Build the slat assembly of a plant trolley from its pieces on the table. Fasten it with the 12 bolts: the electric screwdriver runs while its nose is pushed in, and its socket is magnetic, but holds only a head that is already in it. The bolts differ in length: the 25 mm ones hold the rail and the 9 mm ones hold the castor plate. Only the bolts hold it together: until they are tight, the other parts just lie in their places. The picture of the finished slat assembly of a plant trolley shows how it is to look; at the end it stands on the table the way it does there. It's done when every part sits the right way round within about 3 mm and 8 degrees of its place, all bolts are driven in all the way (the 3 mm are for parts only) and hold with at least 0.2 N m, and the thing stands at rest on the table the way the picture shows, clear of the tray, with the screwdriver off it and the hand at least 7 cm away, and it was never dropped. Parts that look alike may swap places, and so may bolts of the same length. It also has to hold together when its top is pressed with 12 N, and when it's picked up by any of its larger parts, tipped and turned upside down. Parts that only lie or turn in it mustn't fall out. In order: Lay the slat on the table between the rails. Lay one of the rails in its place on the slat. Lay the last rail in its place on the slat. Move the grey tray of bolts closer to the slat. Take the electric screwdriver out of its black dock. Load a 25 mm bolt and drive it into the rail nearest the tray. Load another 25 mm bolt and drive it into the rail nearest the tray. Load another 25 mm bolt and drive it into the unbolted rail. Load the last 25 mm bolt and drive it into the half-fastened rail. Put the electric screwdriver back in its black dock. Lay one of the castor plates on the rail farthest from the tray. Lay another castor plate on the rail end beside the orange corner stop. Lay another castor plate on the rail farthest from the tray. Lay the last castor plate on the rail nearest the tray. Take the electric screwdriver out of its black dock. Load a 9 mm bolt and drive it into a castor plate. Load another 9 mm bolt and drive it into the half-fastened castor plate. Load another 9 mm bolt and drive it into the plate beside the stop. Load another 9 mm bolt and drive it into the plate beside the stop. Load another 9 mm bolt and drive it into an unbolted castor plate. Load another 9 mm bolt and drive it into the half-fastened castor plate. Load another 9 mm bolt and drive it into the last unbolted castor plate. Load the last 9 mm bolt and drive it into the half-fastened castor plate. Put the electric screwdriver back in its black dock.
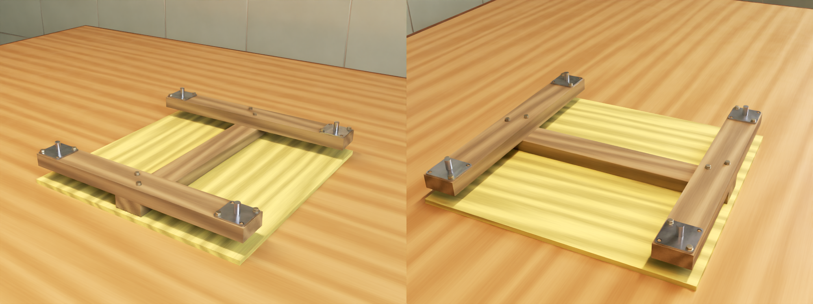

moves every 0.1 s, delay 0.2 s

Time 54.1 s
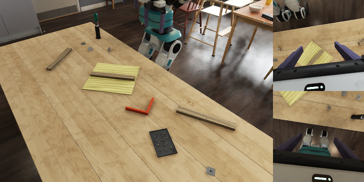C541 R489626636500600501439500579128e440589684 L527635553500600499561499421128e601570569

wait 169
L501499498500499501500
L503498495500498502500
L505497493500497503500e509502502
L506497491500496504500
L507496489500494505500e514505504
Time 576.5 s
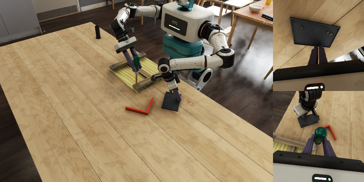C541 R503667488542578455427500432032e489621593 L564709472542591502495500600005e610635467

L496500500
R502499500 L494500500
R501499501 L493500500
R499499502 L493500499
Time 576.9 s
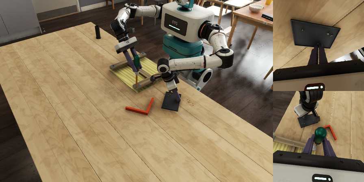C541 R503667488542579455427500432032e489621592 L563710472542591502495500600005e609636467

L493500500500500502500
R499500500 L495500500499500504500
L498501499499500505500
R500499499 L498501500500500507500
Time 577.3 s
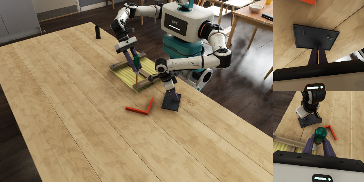C541 R503667489542578454427500432032e488621593 L559710471539592502495500600005e607636467

R500499500 L499501500500500508500
R501500501 L500501500500500509500
L501501500499500509500
L501501500499500509500
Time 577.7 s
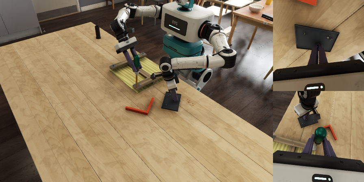C541 R503667489542578455427500432032e488621593 L559710471528596502495500600005e615636467

L500501500500500509500
L499501500500499509500
L500501500500499508500
L501500501500500508500
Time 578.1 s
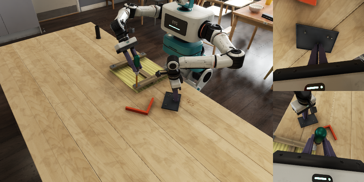C541 R503667489542578454427500432032e488621593 L559710471516599501495500600005e622636466

L501500501500500508500
L500500500500500507500
L500500500500500505500
L500500501500500503500
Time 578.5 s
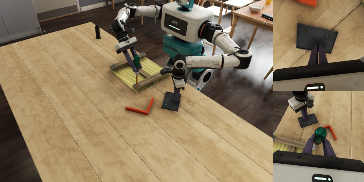C541 R503667489542578455427500432032e488621593 L559711471504600500495500600005e631637467

L499500500500500502500
L497501500
L497501500
L497500500
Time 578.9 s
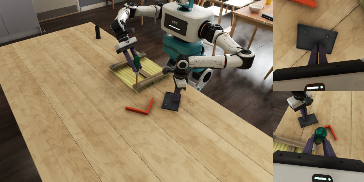C541 R503667489542578455427500432032e488621593 L559711471499600500495500600005e634637468

hold
hold
L500500500500500500495
hold
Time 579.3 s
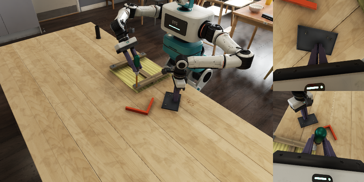C541 R503667489542578455427500432032e488621593 L558711471499600500495500600005e633637467

hold
hold
hold
hold
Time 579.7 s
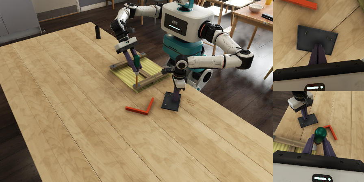C541 R503667489542578455427500432032e488621593 L558711471499600500495500600002e633637467

hold
hold
hold
hold
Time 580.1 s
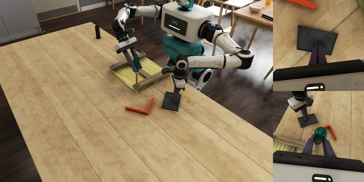C541 R503667489542578455427500432032e488621593 L558711471499600500495500600002e633637467

hold
hold
hold
hold
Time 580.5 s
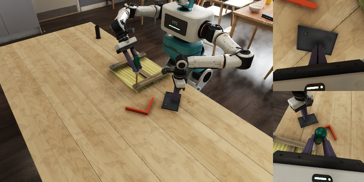C541 R503667489542578455427500432032e488621593 L558711471499600500495500600002e633637467

hold
hold
L500499501
R500501500 L499496501501501501500
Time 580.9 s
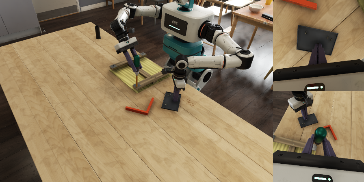C541 R503667489542578455427500432032e488621593 L558711471499600500495500600002e633637467

R500502500 L497492504503503503500
R500504500 L493487509507507507500
R500505500 L487485514511511512500
R500507500 L482485519514514517500
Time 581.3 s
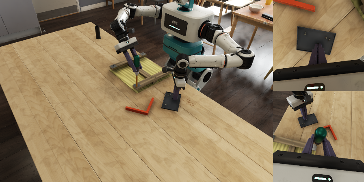C541 R503668489542578454427500432032e488621593 L556707474494600506501494600002e635637468

R500508500 L478485523517516521500
R500508500 L476486526517517523500
R499508500 L476487527516516525500
L476487527515515527500
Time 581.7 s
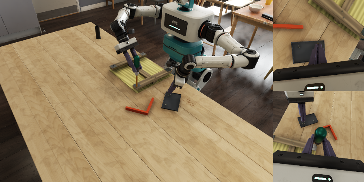C541 R503669489542578454427500432032e488622593 L547701484470590533529475592002e642639469

R499507499 L476487527514514529500
R500507498 L475486527513513529500
R501507498 L474486526511511530500e497510500
R502507499 L473487527510509531500
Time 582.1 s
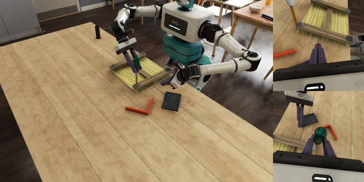C541 R503669489543578454427500432032e488622593 L538695495450566556556475579002e645642470

R502507501 L475490525510507529500
R501507501 L479494521508505524500
R500507502 L484496515505503518500
L490499511503502511500
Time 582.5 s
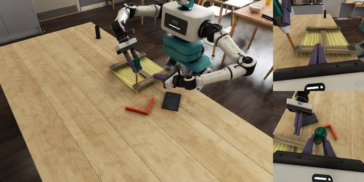C541 R503669489542578454427499432032e487621594 L526690507437527572574494567002e640652470

R500507502 L494500506502501506500
R499507501
R499507500
hold
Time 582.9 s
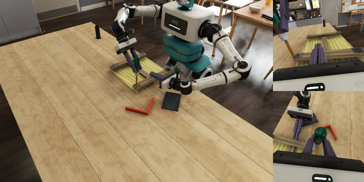C541 R503669489542578453427499432032e487622594 L523689510435518574576500566002e638656471

R500507499
R500507498
R500507499
R500507500
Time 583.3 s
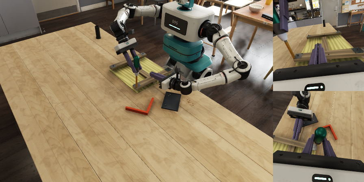C541 R503669489543578454427500432032e487622594 L523689510436518574576500566002e638656471

R500507501
hold
hold
R501507500
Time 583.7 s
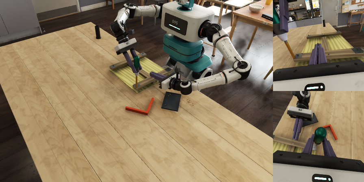C541 R503669489542578454427499432032e487622594 L523689510436518574576500565002e638656470

hold
R500508500
hold
R500508499
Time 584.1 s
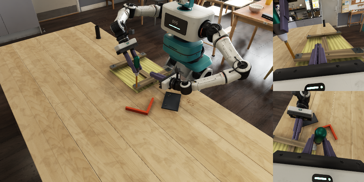C541 R503669489542578454427499432032e487622594 L523689510436518574576500565002e638656470

R500509500
hold
hold
R500509500
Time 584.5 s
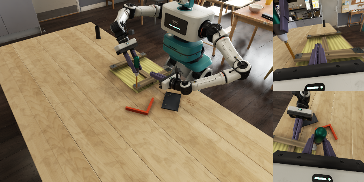C541 R503670489542578454427499432032e487622594 L523689510436518574576500565002e638656470

hold
hold
R499510500
hold
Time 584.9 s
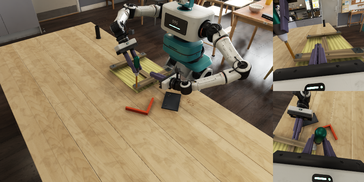C541 R503670489543578454427499431032e487622594 L523689510436518574576500566002e638656470

R500510500
R501511500
hold
hold
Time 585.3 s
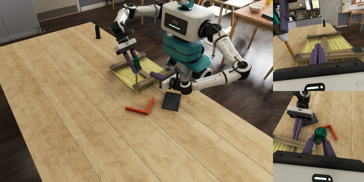C541 R503670489542578454427499432032e487622594 L523689510436518574576500565002e638656471

hold
hold
hold
hold
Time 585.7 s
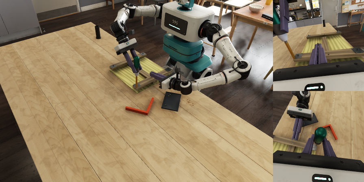C541 R503670489542578454427499432032e487622594 L523689510436518574576500565002e638656470

hold
hold
hold
hold
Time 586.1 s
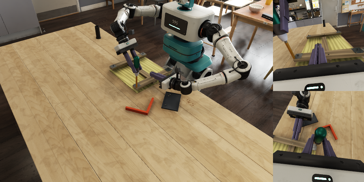C541 R503670489542578454427499432032e487622594 L523689510436518574576500565002e638656470

hold
hold
hold
hold
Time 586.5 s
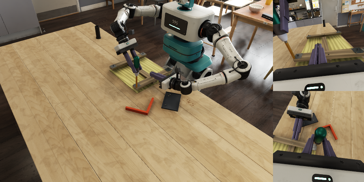C541 R503670489542578454427499432032e487622594 L523689510436518574576500565002e638656470

hold
R500510500
R501507500501498500500
R501503499501497500500
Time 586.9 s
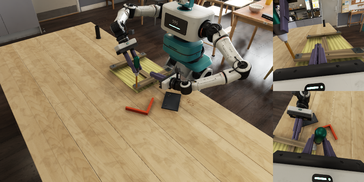C541 R503670489542578454427499432032e487622594 L523689510436518574576500565002e638656470

R501499499501497500500
R501497499500498500500
R501497499
R501496499500499500500
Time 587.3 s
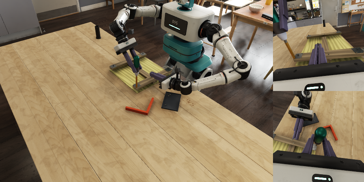C541 R503669489544578456429500429032e489622592 L523689510436518574576500565002e638656470

R500494499
R500493499
hold
hold
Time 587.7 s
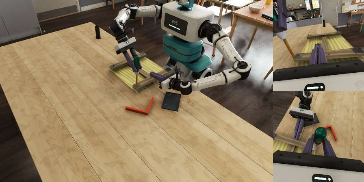C541 R503667488544578457430500429032e490622591 L523689510436518574576500565002e638656470

hold
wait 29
R500498501
R501495502
R503490504
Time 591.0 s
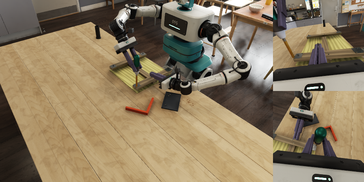C541 R503667489544578457430500429032e490621591 L523689510436518574576500565002e638656470

R510483510500501500500
R517477516
R523474521500501500500
R526473524500501499500
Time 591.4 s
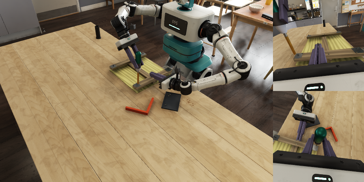C541 R506662492544579456429500429032e488619594 L523690510436518574576500565002e638656470

R528474527500501499500
R528477527500501499500
R525487523
R520497517501501500500
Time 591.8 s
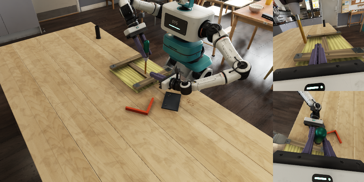C541 R518651502543578455428499431032e484609606 L523689510436518574576500565002e638656470

R512504509
R505505503
R502504501
hold
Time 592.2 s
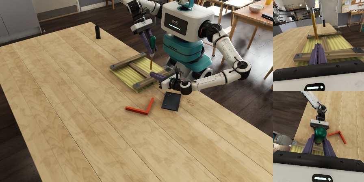C541 R525650508542579455427500432032e483604612 L523689510436518574576500565002e638656470

hold
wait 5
R500502499
R500505499
R500507499
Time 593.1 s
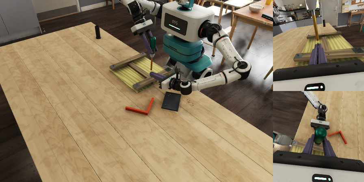C541 R526651508542579455427500432032e483605612 L523689510436518574576500565002e638656470

R500507499
R499506499
R499505500
R499506501
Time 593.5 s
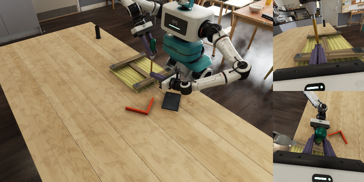C541 R526654508542579455427500432032e482606612 L523690510436518574576500566002e638656471

R499506501
R499506500 L499497501502500503500
L499497501504500505500
R500505500 L499497501506501505500
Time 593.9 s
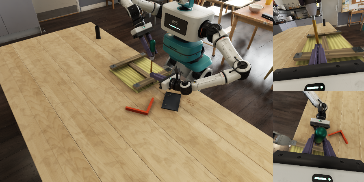C541 R525655508543578455427500432032e482607612 L523690510435518574575500566002e638656471

R500505501 L500498502507501505500
L499498501506500506500e497507500
R500504500 L499497501505499505500
L499497500504500503500
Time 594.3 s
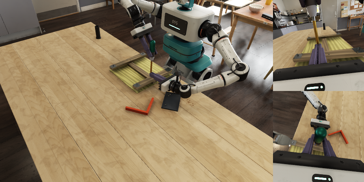C541 R525655508543578455427500432032e482607612 L523690510435509576576500565002e637659471

hold
R500503500
R500500499500500500500
R500498499
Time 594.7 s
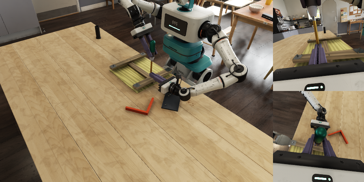C541 R525655508542578455427500432032e482608612 L523690511435503576576500565002e636661471

R500498500
R500499500
R500499500
hold
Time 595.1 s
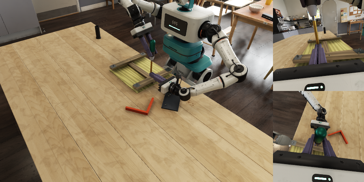C541 R525654508543578455427500432032e482607612 L523690511435502576576500565001e636661471

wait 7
L500500500500500500515
L500500500500500500512
hold
hold
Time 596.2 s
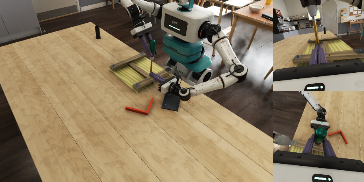C541 R525654508542578455427500432032e482607612 L523690511435502576576500565001e636661471

hold
hold
hold
hold
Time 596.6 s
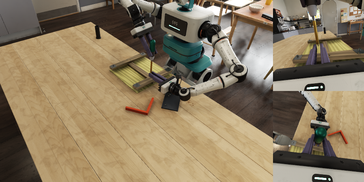C541 R525654508542578455427500432032e482607612 L523690511435502576576500565013e636661471

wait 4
R499499501 L501500500
R497499503 L502500498500500499500
R492499507 L504500495501499496500
R485500512500502500500 L506501492504498490500
